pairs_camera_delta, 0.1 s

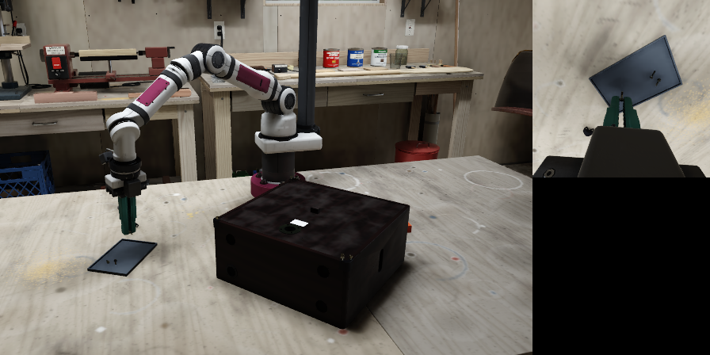R -322 118 1118, -7 91 40, -75 22 -63, 6. Camera 553, 0 -94 -34

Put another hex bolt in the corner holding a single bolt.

position x=+29 y=-9 z=-8 rotation rx=-4.3 ry=+16.8 rz=-0.9 grip=-6
